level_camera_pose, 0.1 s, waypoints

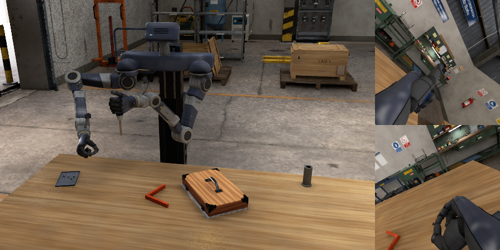R -459 796 1697, 76 47 -45, -53 3 -85, 0, tips 17 39 106, 19 51 108, 7 45 62, -10 43 56, -22 42 51. L -386 519 1712, -99 -10 1, 1 1 100, 0, tips 65 -95 79, 21 -41 77, 5 -38 76, -11 -37 75, -29 -47 76. Base. Camera 946, 0 35 93, 100 1 0
R385699674576547455447503415000t500500500i500500500m500500500r500500500l500500500 L403630678401490501501501600000t500500500i500500500m500500500r500500500l500500500 B500500500

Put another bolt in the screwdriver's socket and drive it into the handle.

R391698675580539455449505414000t501503498i501496497 L403630678400490501501500600000i500500494m500498493r500498495l500500499
